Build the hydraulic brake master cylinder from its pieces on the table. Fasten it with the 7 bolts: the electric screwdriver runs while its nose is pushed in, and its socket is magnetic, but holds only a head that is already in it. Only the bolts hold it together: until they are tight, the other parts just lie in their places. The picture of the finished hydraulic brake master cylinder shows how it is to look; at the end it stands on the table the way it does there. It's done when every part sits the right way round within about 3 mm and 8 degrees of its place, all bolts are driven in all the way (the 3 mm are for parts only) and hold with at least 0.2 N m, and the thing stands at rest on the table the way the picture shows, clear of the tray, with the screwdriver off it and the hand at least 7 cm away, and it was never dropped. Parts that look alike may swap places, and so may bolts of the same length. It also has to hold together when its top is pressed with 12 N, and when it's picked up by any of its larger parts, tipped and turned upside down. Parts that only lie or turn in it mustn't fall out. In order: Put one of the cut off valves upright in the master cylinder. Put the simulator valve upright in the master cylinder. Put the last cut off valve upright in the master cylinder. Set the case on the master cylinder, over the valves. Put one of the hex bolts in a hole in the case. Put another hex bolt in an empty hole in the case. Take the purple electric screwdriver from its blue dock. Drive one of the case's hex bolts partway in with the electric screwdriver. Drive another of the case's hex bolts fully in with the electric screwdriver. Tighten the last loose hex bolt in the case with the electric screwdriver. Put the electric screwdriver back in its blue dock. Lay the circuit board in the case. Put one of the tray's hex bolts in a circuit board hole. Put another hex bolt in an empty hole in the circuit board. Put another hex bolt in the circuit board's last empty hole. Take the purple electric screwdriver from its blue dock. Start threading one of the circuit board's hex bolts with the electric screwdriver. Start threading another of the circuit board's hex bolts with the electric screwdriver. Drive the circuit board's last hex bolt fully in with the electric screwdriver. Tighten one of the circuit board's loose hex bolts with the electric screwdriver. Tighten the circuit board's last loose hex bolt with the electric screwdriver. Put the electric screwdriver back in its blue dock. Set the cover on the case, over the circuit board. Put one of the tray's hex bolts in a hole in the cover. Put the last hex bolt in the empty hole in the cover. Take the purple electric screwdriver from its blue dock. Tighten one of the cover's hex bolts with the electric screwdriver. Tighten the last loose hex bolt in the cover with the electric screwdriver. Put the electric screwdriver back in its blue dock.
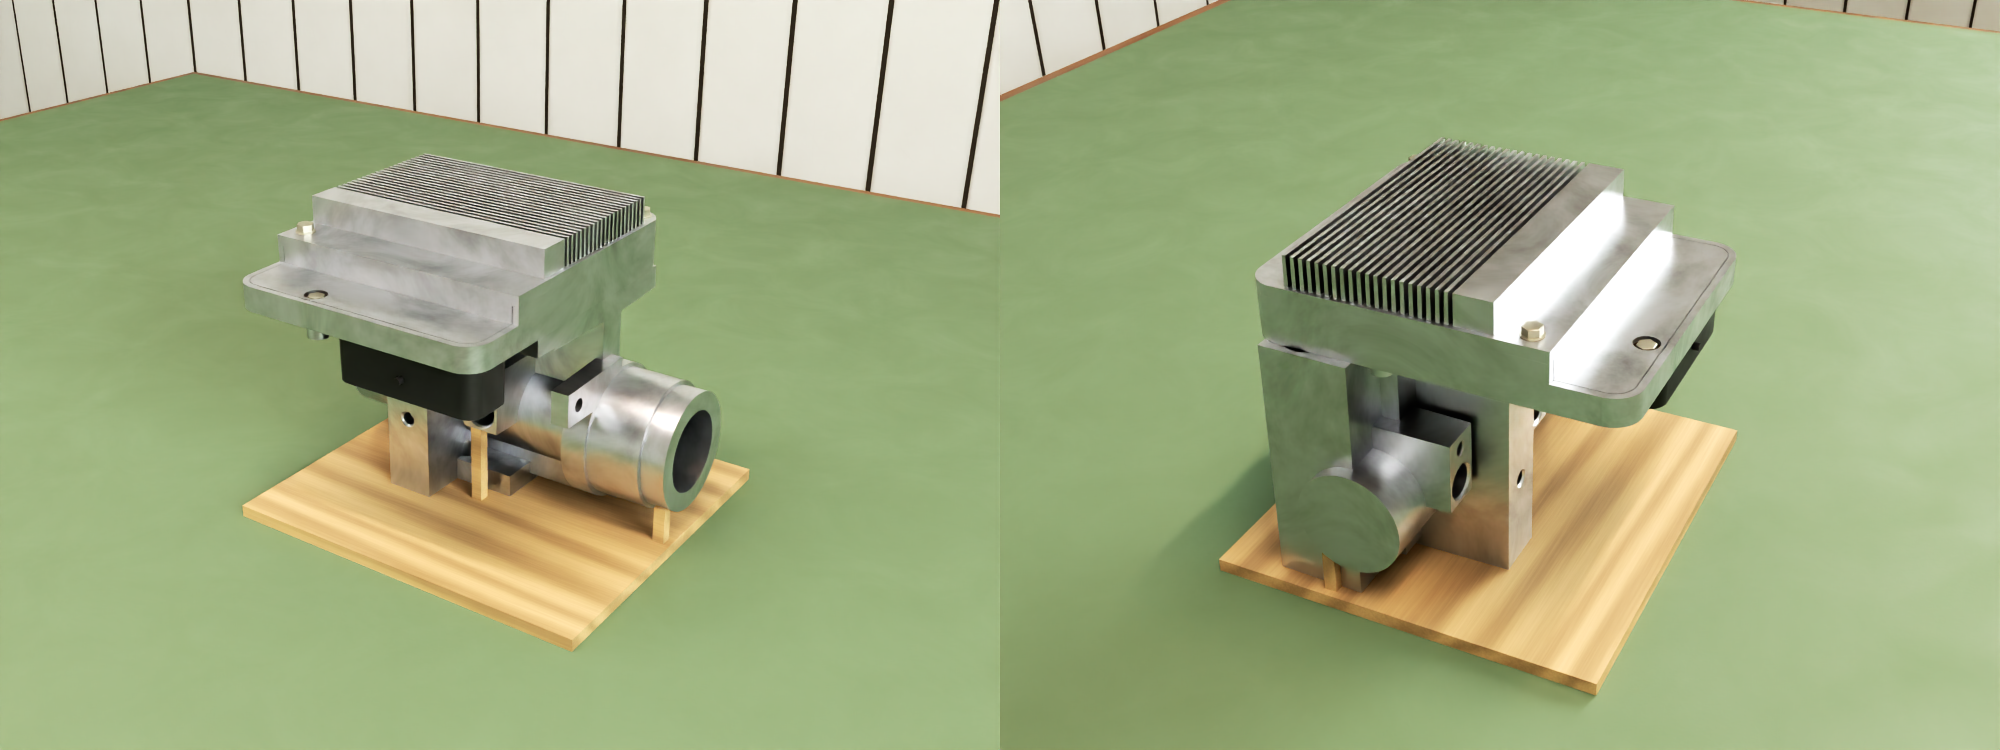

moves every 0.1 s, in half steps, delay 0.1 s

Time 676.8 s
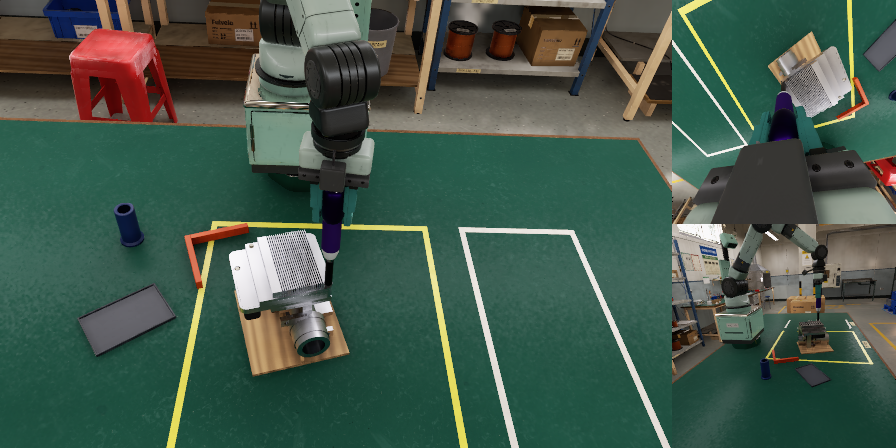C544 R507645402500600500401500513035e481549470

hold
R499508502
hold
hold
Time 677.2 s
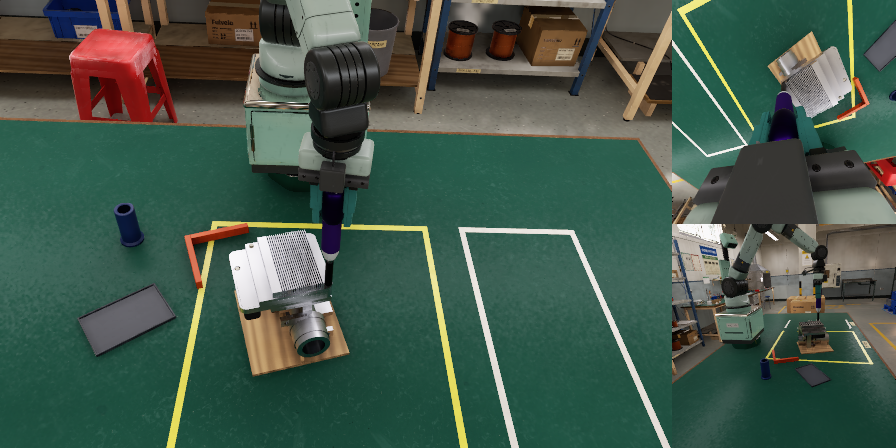C544 R507646402500600500401500513035e481549469

R497508501
hold
R499508502
hold
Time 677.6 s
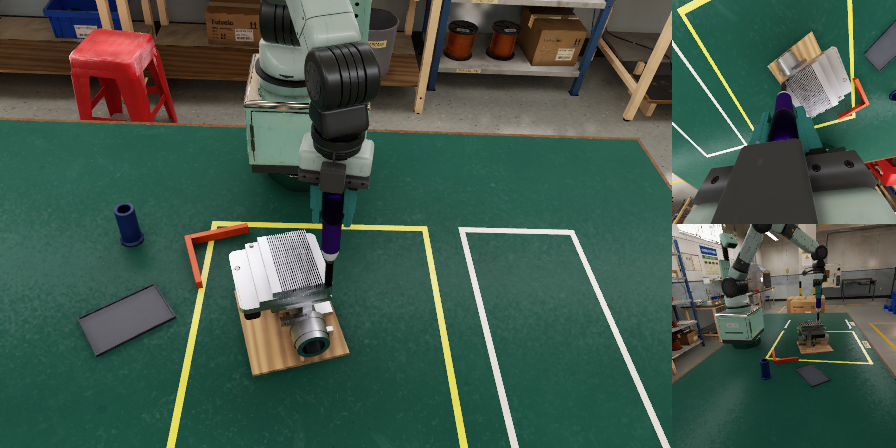C544 R507646402500600500401500513035e481549469

R499508502
hold
R499510502
hold
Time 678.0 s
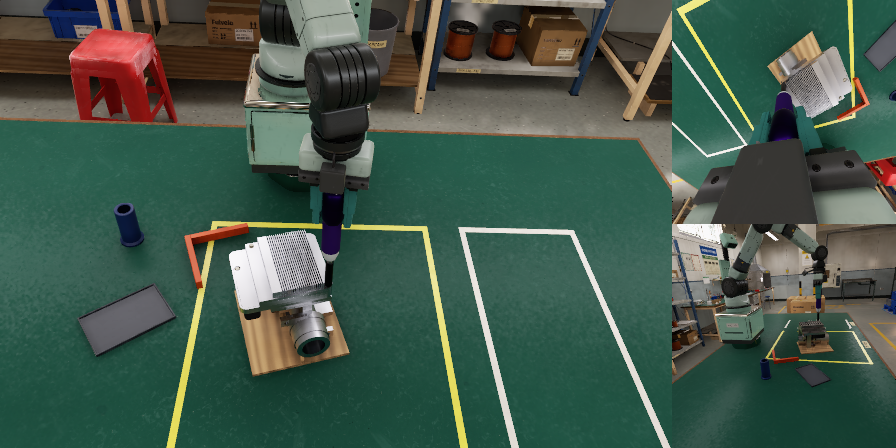C544 R507646402500600500401500513035e481549469

hold
hold
hold
hold
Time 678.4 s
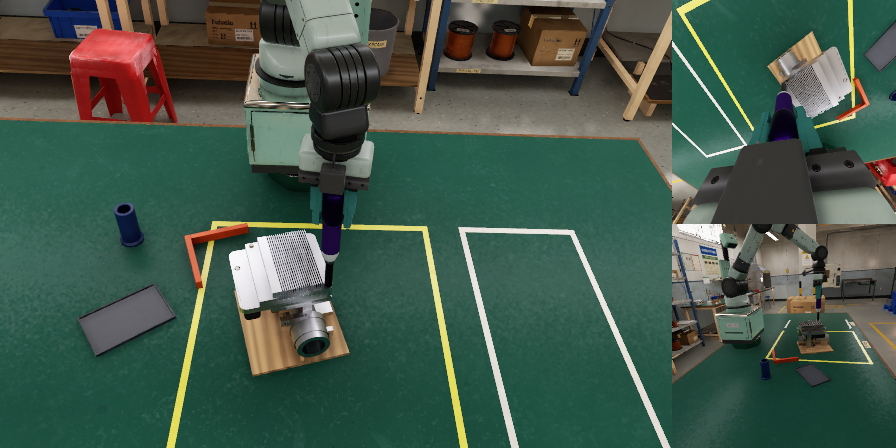C544 R507647402500600500401500513035e481549469

R497508503
hold
hold
hold
hold
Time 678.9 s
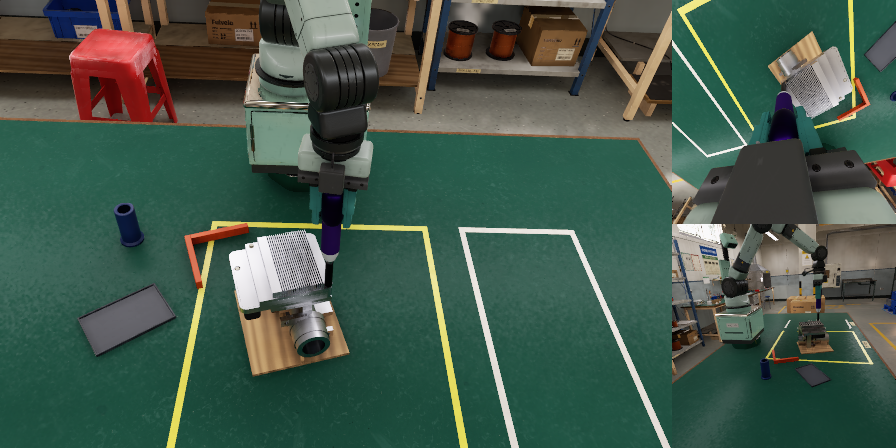C544 R507647402500600500401500513035e481549469

hold
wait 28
R499502502
R499486502
R497470503
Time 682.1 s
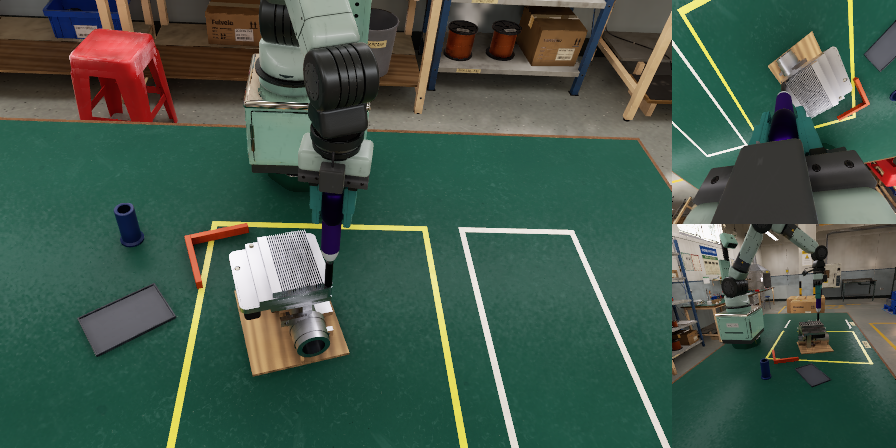C544 R507646402500600500401500513035e481549469

R490460509
R477456514500502500500
R448464530500508500500
R420474544500514500500
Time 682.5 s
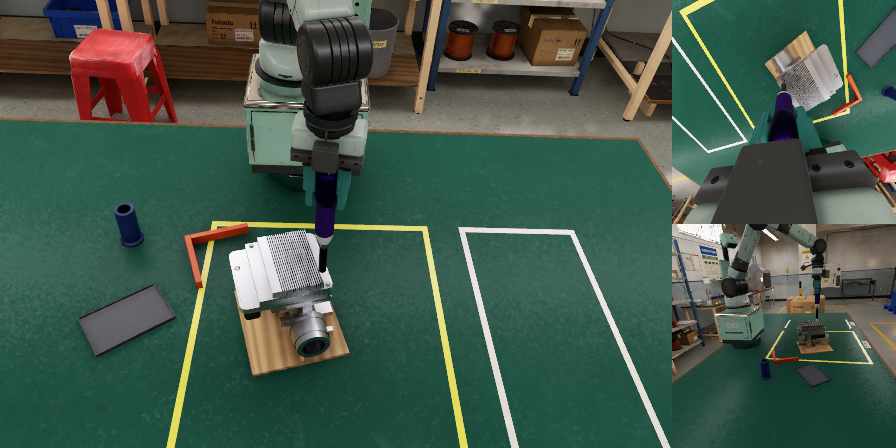C544 R503638405500600500401500515035e480546474

R406482552500516500500
R406490552500516500500
R401494554502518501500
R401494554501518503500
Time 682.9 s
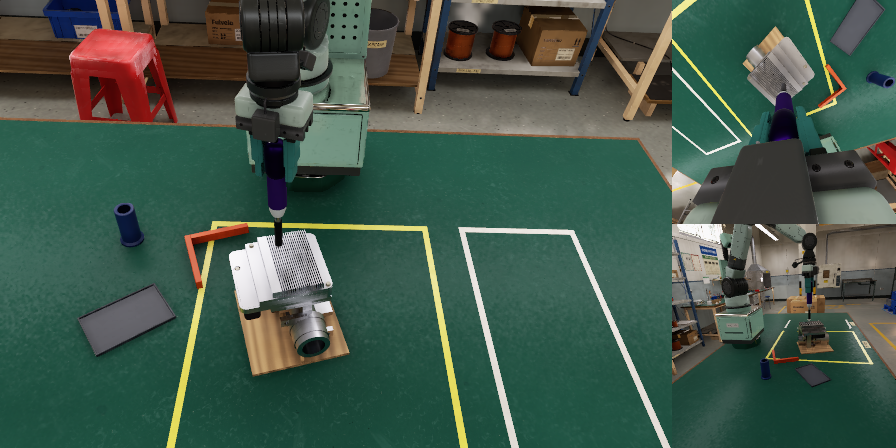C544 R483635416500600500404500526035e476540486

R399496555499518502500
R401498554500516500500
R400500557500518500500
R400504557500518500500
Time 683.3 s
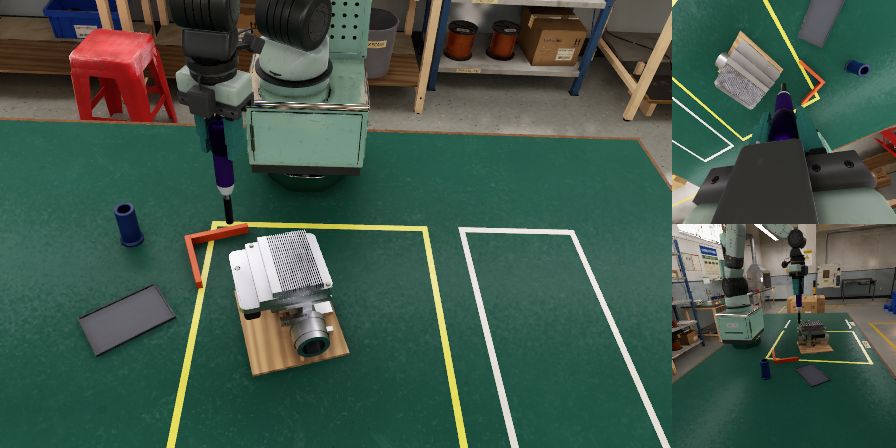C544 R461635427500600500408500539035e474536496

R400506555500516500500
R403508550502516501500
R401508549502516501500
R400512551500516500500
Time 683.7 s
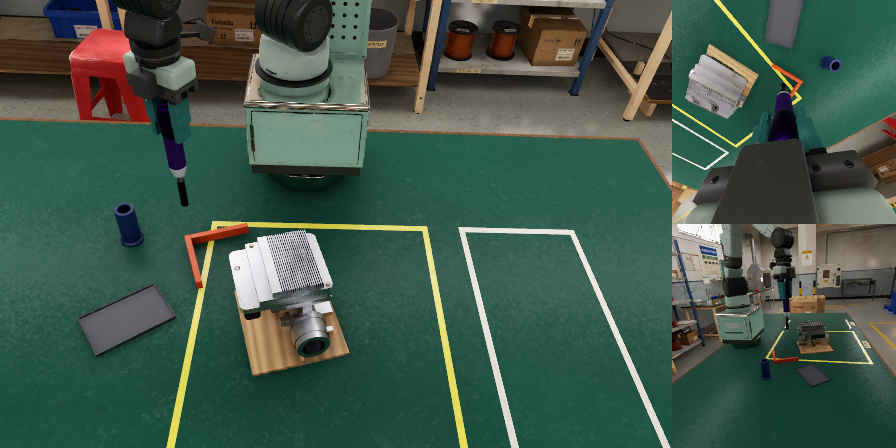C544 R439637439500600500414499550035e471535501

R406518552499514502500
R407524554499514502500
R411530551500512500500e452512499
R415538547502510501500
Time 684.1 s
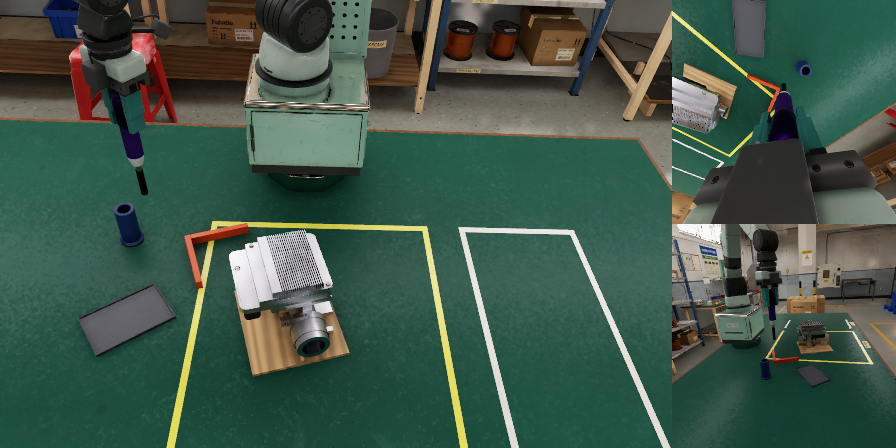C544 R419641450499600500419500559035e464537502

R432548536
R454552526500502500500
R477548514
R493538506
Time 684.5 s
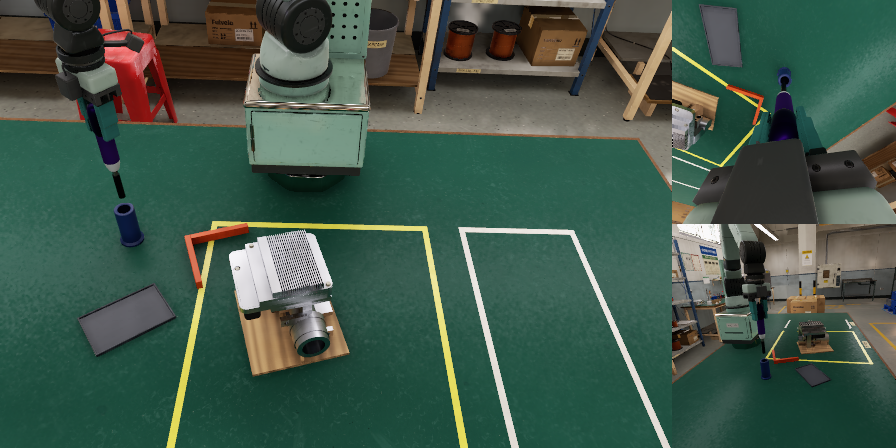C544 R406652458500600500422499562035e453541500

R499520502
R500504500
hold
hold
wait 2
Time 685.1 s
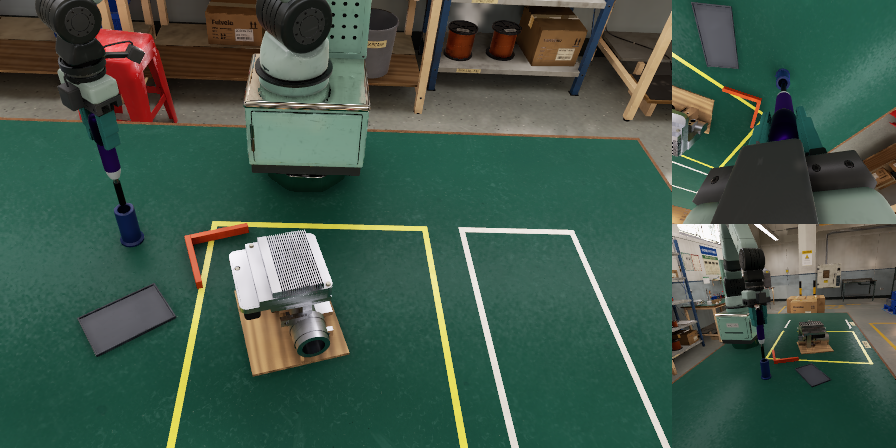C544 R406656458500600500422499562035e450542498

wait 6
R500506500
R499520497
R498538499
R498552499
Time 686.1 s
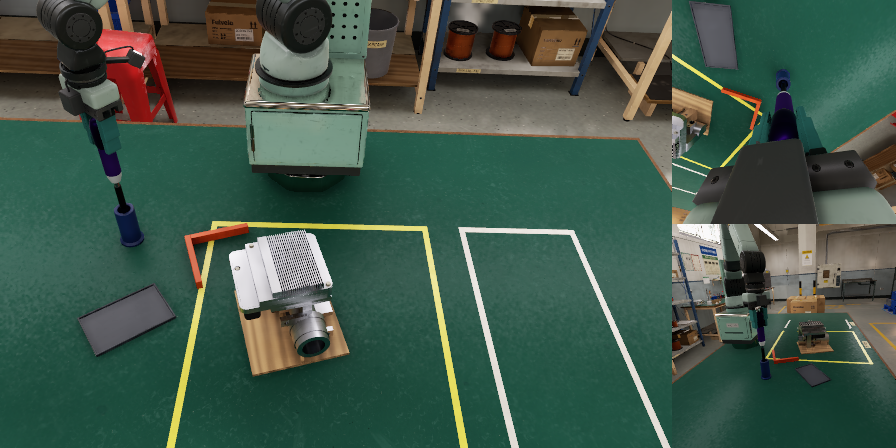C544 R405660458499600500422499562035e449543497

R498560499
R500564500
R500556500
R502540501
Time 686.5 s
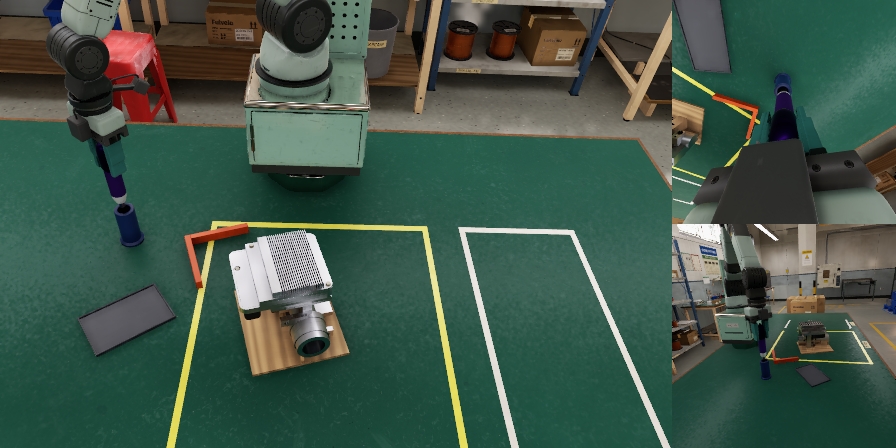C544 R405673458500600500422499562035e443549492

R502528501
R501518498
R501510498
R500504500
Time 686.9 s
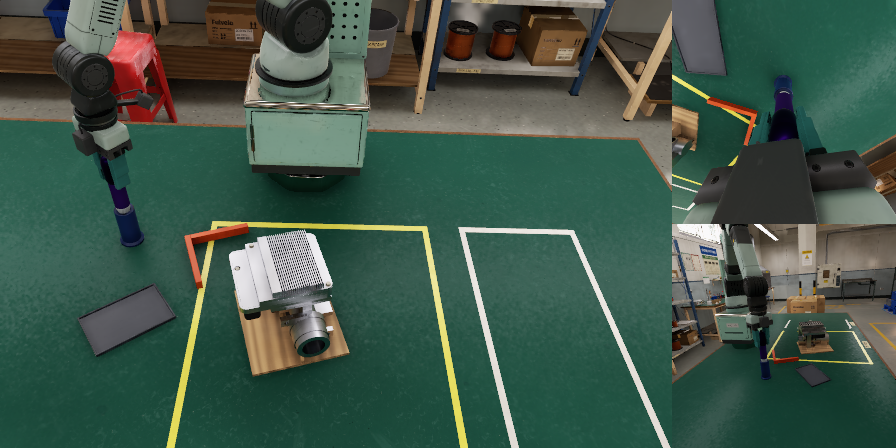C544 R405679458500600500422499562035e439552488

hold
hold
R500500500
hold
R500502500500500500517
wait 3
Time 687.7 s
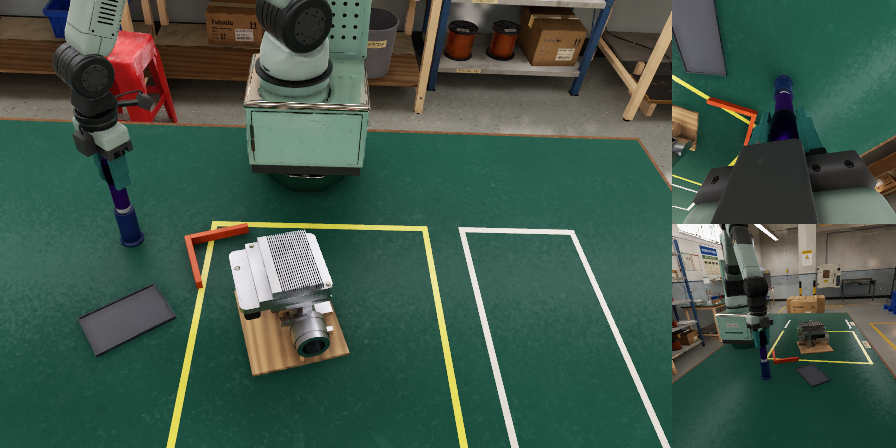C544 R405679458500600500422500562039e439553488

hold
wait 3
R500492500
R500472500
R498450499
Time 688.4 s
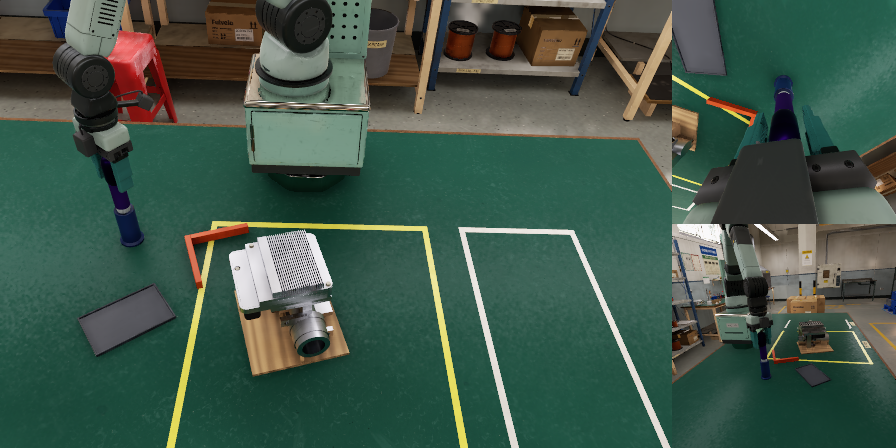C544 R405679458500600500422499562052e439552488

R498430499
R500424500
R500438500
R500458500
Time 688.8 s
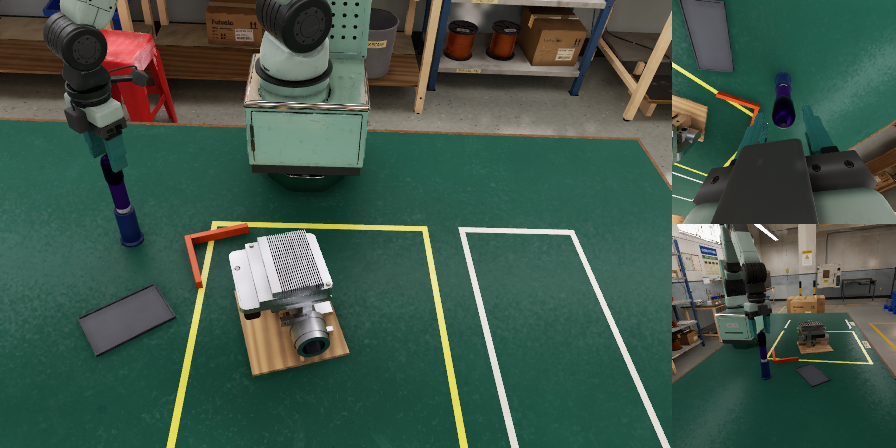C544 R405665458500600500422499562052e446546494

R500480500
hold
hold
hold
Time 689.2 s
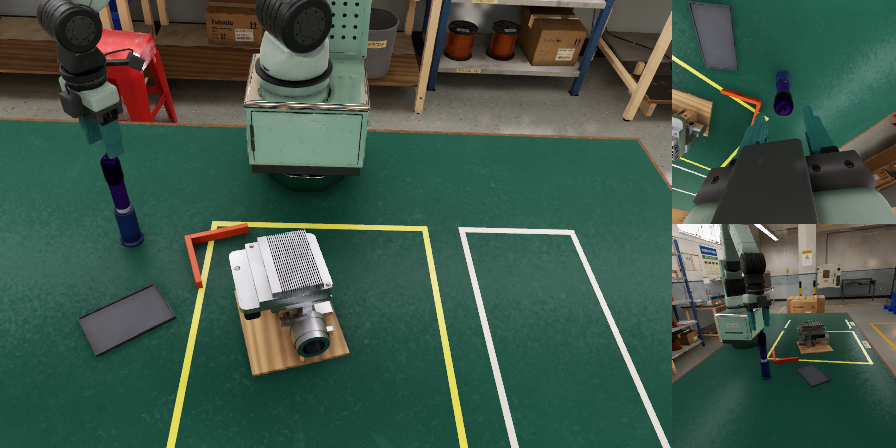C544 R405660458500600500422499562052e449544496

hold
hold
hold
hold
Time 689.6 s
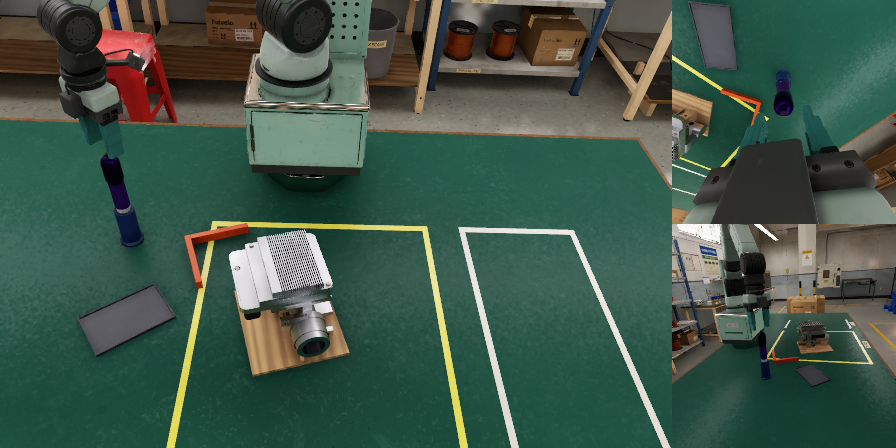C544 R405660458500600500422500562052e449544496

hold
hold
hold
hold
